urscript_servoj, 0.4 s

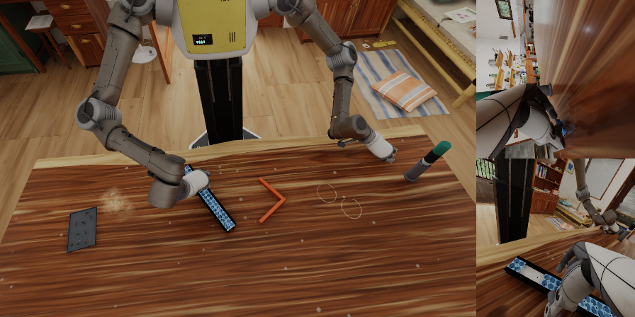R joints 49 34 -51 86 99 -93 -65, 537 -124 73, -22 -13 -97, -55 84 1, 24, tips 15 23 122, 17 79 123, 7 47 80, -11 44 71. L joints -3 50 -23 94 -15 -80 39, 443 654 22, -33 70 -63, -91 -41 3, 4, tips 17 -37 122, 18 -67 124, 7 -48 73, -11 -44 67. Torso joints 765. Base. Camera 975 4 869, -56 4 -83, 10 99 -2
servoj([0.8555, 0.5992, -0.8956, 1.5095, 1.7226, -1.6186, -1.1360]) # right
rq_move(197) # right
set_thumb([0.015, 0.023, 0.122]) # right
set_index([0.017, 0.079, 0.123]) # right
set_middle([0.007, 0.047, 0.080]) # right
set_ring([-0.011, 0.044, 0.071]) # right
servoj([-0.0590, 0.8657, -0.4021, 1.6450, -0.2628, -1.3883, 0.6854]) # left
rq_move(244) # left
set_thumb([0.017, -0.037, 0.122]) # left
set_index([0.018, -0.067, 0.124]) # left
set_middle([0.007, -0.048, 0.073]) # left
set_ring([-0.011, -0.044, 0.067]) # left
set_torso([0.765])
set_base([0.000, 0.000, 0.0000])

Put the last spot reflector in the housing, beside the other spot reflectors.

set_ring([-0.011, 0.043, 0.071]) # right
servoj([-0.1448, 0.8981, -0.2489, 1.7501, -0.0603, -1.2791, 0.6952]) # left
rq_move(228) # left
set_thumb([0.017, -0.033, 0.122]) # left
set_index([0.018, -0.070, 0.124]) # left
set_middle([0.007, -0.048, 0.076]) # left
set_ring([-0.011, -0.044, 0.071]) # left
set_base([0.000, 0.000, -0.0003])
